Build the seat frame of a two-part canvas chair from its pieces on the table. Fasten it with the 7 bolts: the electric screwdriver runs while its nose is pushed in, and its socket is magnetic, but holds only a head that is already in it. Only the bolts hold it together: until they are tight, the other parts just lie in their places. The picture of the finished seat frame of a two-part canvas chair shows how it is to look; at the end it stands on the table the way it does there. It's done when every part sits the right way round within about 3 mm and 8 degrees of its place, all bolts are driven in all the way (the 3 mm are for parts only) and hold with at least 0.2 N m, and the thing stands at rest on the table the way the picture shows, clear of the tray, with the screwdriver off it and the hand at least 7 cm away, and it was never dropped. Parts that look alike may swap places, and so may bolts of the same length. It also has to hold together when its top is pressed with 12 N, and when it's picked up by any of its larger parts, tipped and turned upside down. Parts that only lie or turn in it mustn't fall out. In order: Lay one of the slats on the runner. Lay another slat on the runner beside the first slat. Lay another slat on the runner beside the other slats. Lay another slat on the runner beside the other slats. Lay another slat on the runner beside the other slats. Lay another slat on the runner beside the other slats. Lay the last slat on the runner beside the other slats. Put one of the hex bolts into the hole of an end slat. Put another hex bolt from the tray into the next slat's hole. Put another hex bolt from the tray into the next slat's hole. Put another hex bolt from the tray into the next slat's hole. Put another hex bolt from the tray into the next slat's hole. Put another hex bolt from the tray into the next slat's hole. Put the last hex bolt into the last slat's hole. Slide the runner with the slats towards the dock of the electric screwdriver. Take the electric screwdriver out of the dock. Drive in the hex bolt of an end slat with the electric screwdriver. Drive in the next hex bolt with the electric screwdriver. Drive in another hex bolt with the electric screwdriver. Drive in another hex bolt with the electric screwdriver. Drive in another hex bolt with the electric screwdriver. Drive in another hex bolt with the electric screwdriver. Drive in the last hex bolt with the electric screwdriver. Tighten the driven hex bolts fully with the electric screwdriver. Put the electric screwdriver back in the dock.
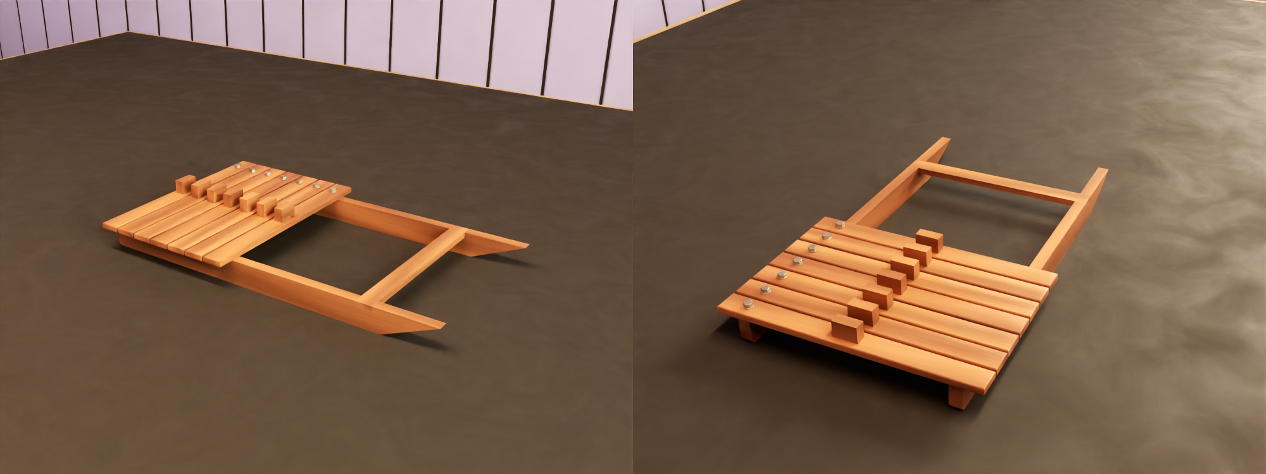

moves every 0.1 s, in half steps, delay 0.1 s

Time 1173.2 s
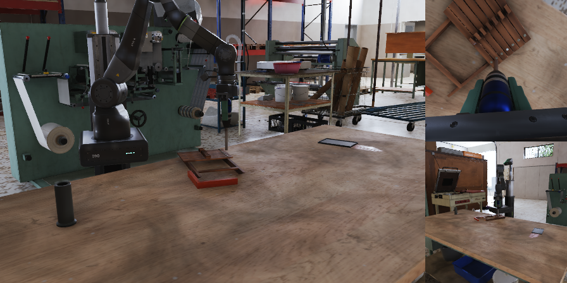C513 R515564613500600500532500595036e448444636

hold
hold
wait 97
R498500500
R495510503
R495518505
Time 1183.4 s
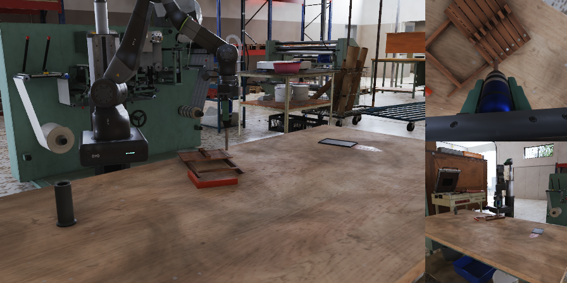C513 R515565613499600501532500595036e449445636

R495518503
R496516501
R496514501
R498512500
R498514500
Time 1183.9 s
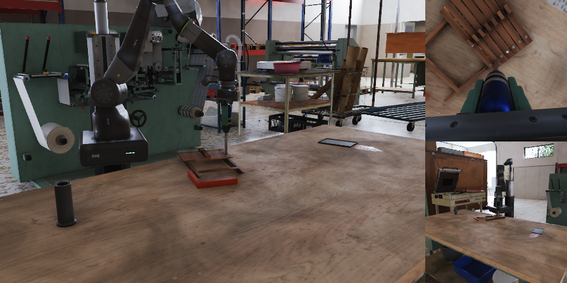C513 R515569614499600500532500595036e452446636

R498516500
R498512500500500500500
hold
hold
hold
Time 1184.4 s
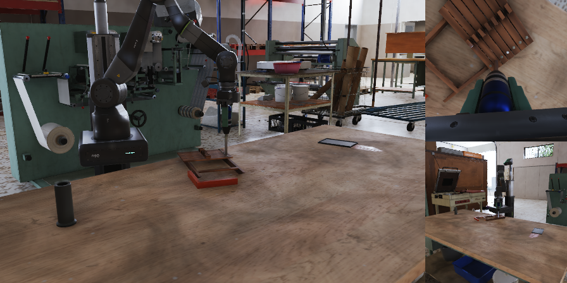C513 R515570614499600500532500595036e453447636

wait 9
R493508497501500496500
R487508495504500489500
R478506493506500480500
R472506492508500473500
R470506493509500469500
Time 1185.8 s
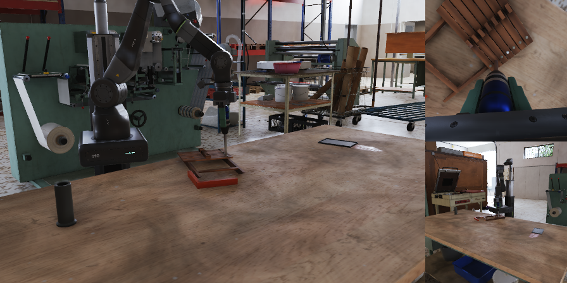C513 R512570613507600502532496595036e449445635

R468504493509500469500
R470504493510502471500
R472504494508502473500
R478496495504500483500
R491482496
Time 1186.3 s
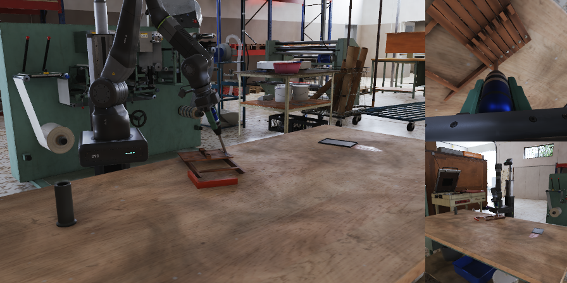C513 R505571611535593510528479594036e437440632

R505472497500500508500
R519470496496500519500
R530478495492500527500
R536484494490500529500
R537488493490500529500
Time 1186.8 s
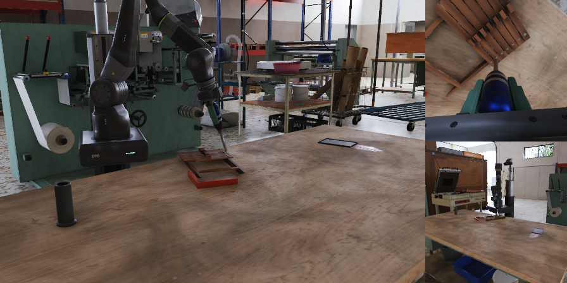C513 R507566610525597508530484594036e437440633

R535492492492500528500
R528494496493500524500
R518496498495500515500
R510496500496500509500
R506496501497500505500
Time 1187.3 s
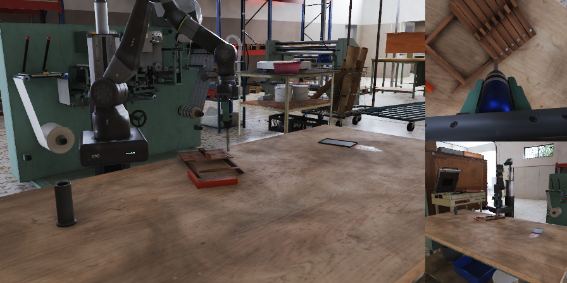C513 R516564609502600501532498595036e449445634

hold
R500498502500500502500
hold
R498498500
hold
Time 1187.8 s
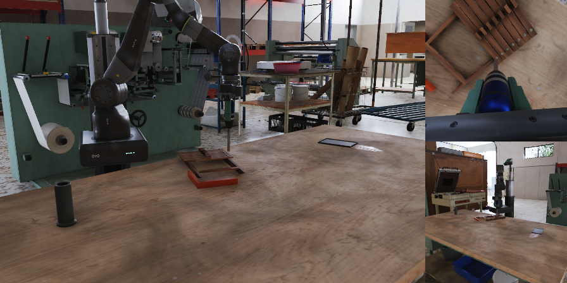C513 R517564609498600500532500595036e451446634

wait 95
R498500500
R495510503
R493518506
R495518505
R498516502
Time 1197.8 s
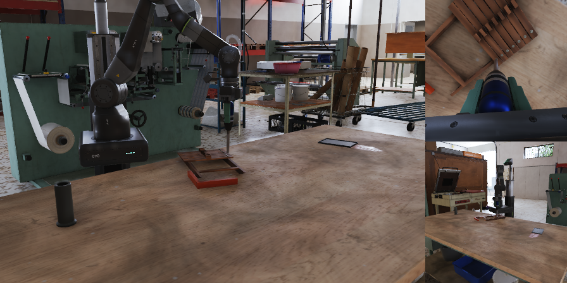C513 R517567609498600500532500595036e452447634

R498514500
R498512500
R498514500
R498516502
R498512500
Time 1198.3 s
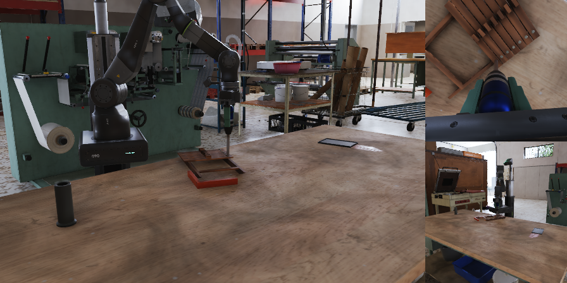C513 R517570610498600500532501595036e454448634

hold
hold
hold
hold
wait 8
R494510499503500495500
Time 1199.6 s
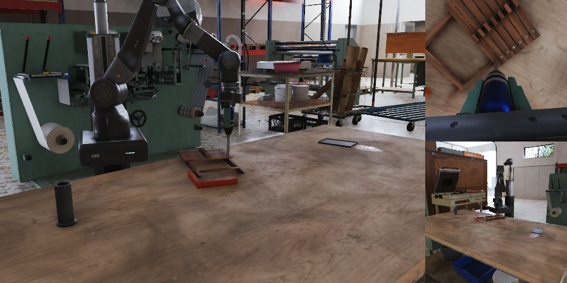C513 R517570610498600500532501595036e455448634

R485508497505500487500
R478508495508500480500
R472506494510500473500
R468506493510502471500
R466504494511500469500
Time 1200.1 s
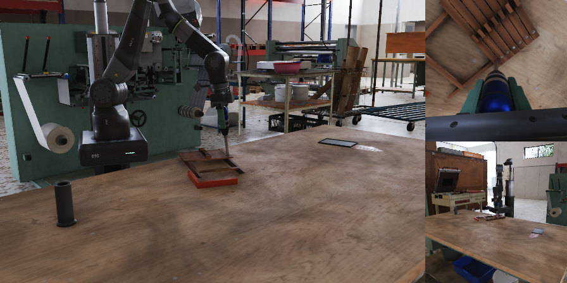C513 R512571608515599505531491595036e448444633

R468502493510500471500
R472504494509500475500
R481496496506500482500
R491482498503500495500
R504472501500500508500
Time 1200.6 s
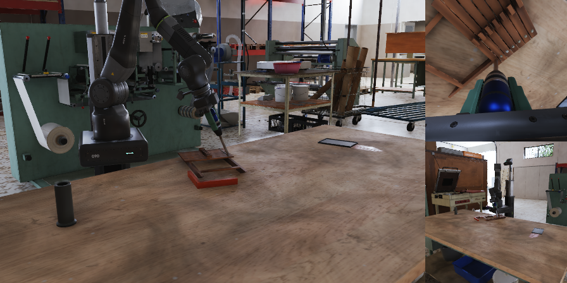C513 R506570607537592511528477593036e438440630

R518472506496500517500
R528478506492500527500
R532484507491500531500
R532488507490500529500
R528490508490500527500
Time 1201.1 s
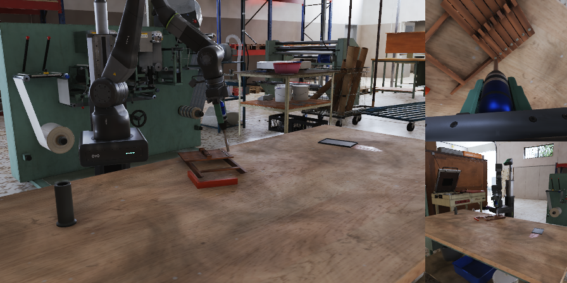C513 R512565608516598506531489594036e441441633

R524492505493500524500
R517496504496500517500
R511498502498500509500
R505496503497500505500
hold
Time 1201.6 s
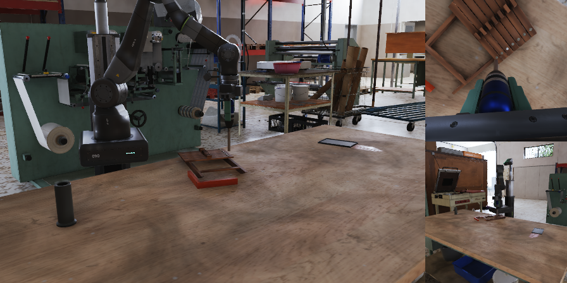C513 R517564609500600501532500595036e450445634

hold
hold
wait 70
R498494500
R498480498
R495462495
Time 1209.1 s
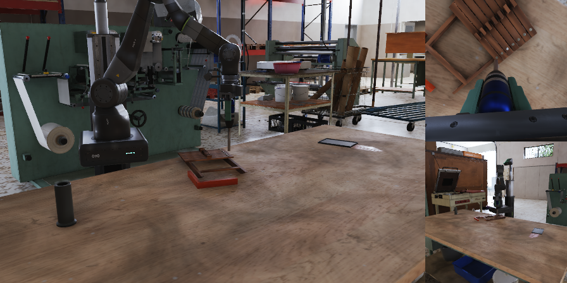C513 R517564610499600500532500595036e451446635

R483448481500504500500
R469442464500510500500
R453450445500514500500
R441462429500518500500
R435472423500520502500
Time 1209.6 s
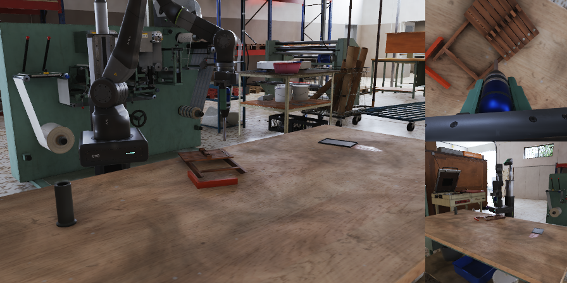C513 R512552602499600500538500592036e441441633

R435478421500520500500
R433482421500520500500
R431480422498520500500
R431478422498520502500
R431478422500522500500
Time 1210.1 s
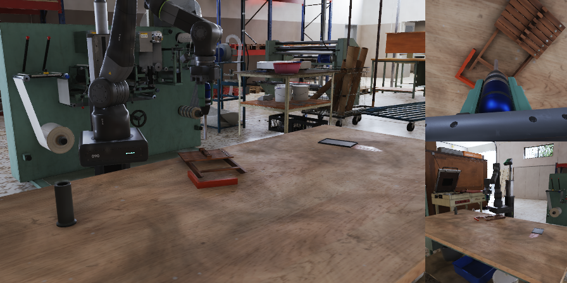C513 R494546581499600501554500584036e431438627

R432482419500522500500
R434484419498520500500
R436486416498520500500
R434486417498520500500
R432488417500520502500
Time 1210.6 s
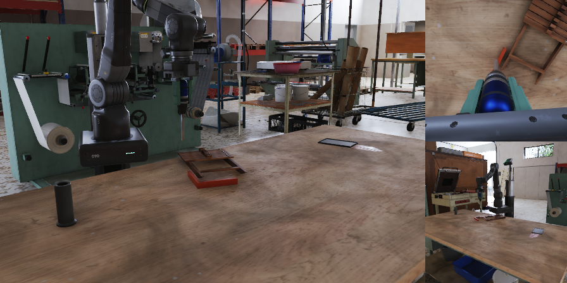C513 R477542560500600501570500572036e425438621

R433488421500520502500
R433490421498520500500
R430490420498522500500
R430494420500522500500
R433496421500520500500
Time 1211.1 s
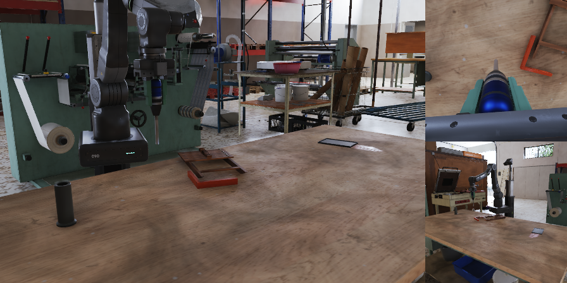C513 R459540538499600501582500557036e422439611

R433496423498520500500
R431494423498520500500
R433496421498520500500
R436496418500520500500
R437498420500522502500
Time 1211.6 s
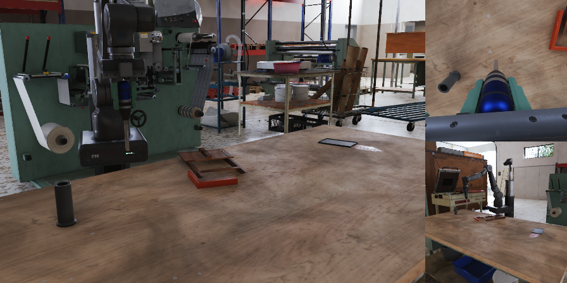C513 R441540516500600501591500541036e420443598

R435500423498522502500
R433502423498520500500
R433502423500520500500
R435502423500520500500
R436504426498520500500
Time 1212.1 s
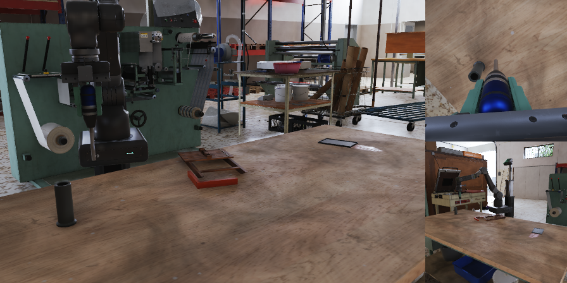C513 R424540495500600502598500522036e416452582

R445510439498516500500
R458516452498512500500
R475518471498508500500
R487516487
R497510497500502500500
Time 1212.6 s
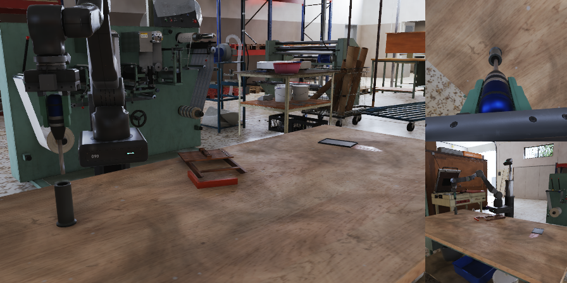C513 R411545479500600501600500509036e412461569

R500506500
hold
hold
hold
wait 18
R500500502
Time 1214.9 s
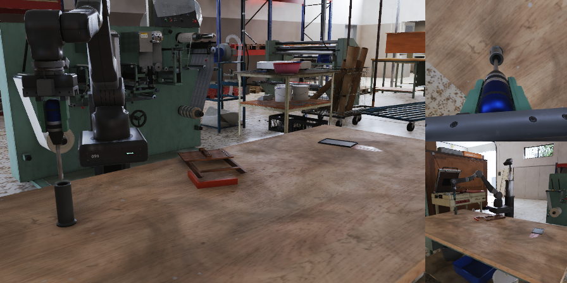C513 R410547478500600501600500508036e411462567

R500512502
R500530502
R500548502
R500560502
R500566502
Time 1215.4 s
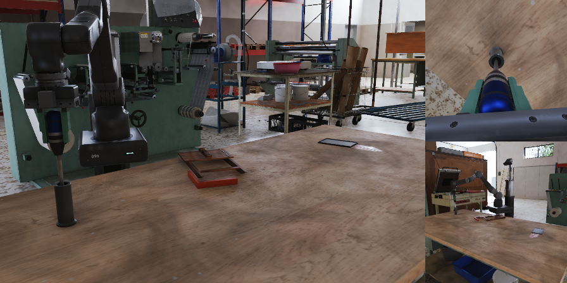C513 R410555478500600502600500508036e412464566

R500564502
R501558504
R501546506
R501532504
R500518502
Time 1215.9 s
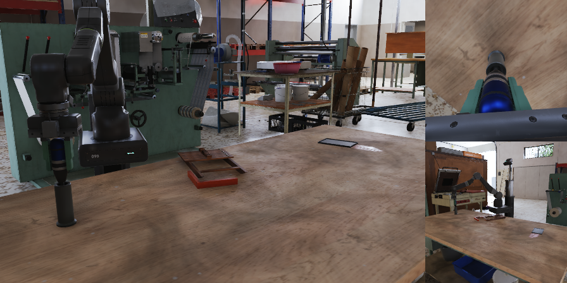C513 R411571479500600502600500508036e413469561

R500508502
R500504502
hold
hold
hold
hold
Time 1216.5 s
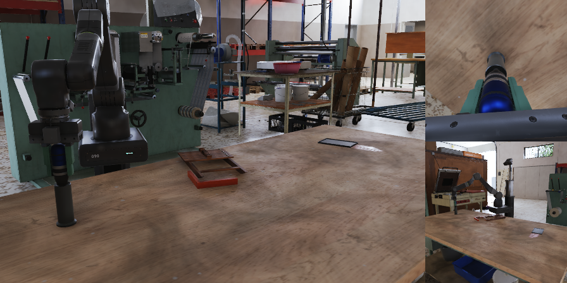C513 R411573479500600502600500508036e413471560

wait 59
R500498500498500500522
hold
hold
hold
hold
R501496504
R501490504
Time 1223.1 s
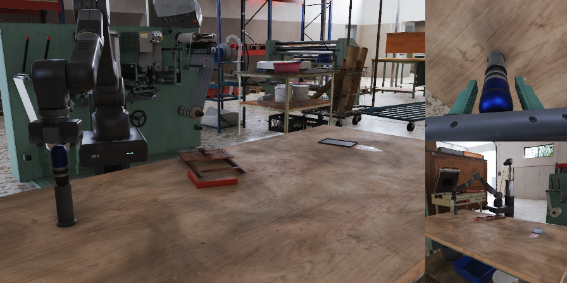C513 R411573478500600501600500508058e413471560

R500476502
R500460502
R498442502
R498426502
R497420505
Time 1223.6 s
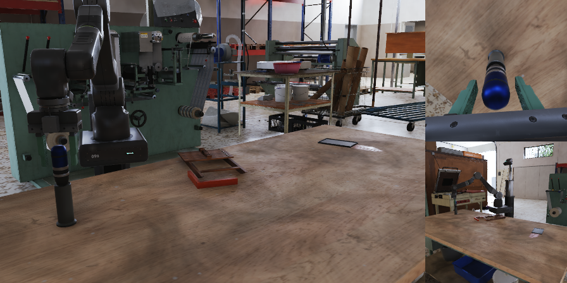C513 R411566479500600501600500508058e413468563

R499424506
R500438516
R498454535
R497466550
R498472556
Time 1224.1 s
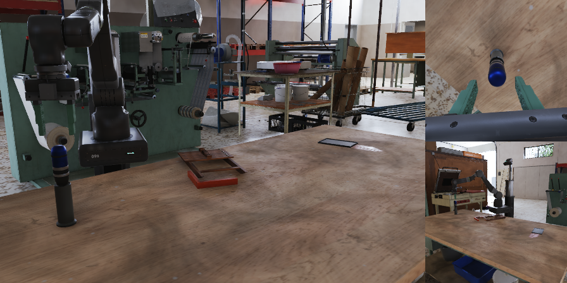C513 R410548482500600501600500508058e411460570

R499480548
R497486533
R498490519
R499492513
R500496508
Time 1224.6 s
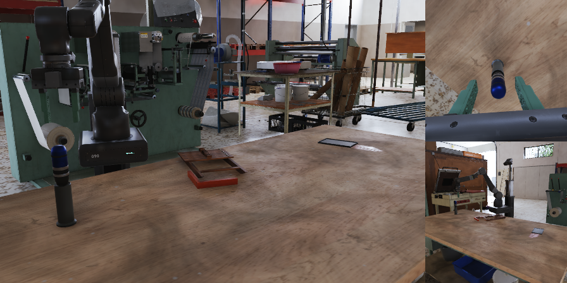C513 R409543492500600501600500508058e410453579

hold
hold
hold
hold
hold
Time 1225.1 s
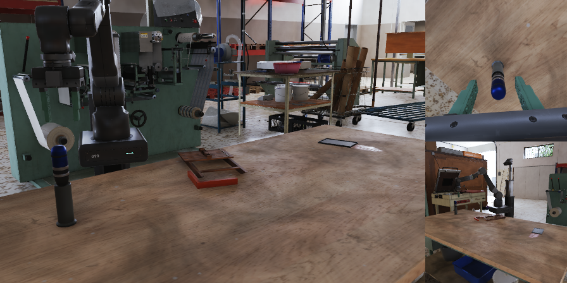C513 R409543493500600501600500508058e410452580

hold
hold
hold
hold
hold
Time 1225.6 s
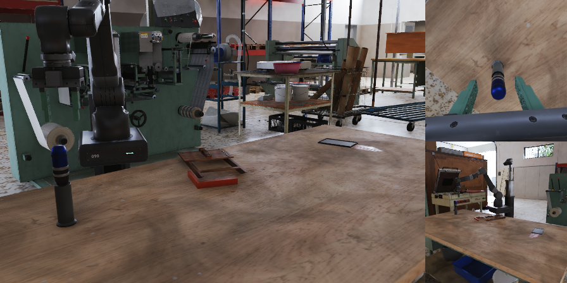C513 R409543493500600501600500508058e410452580

done
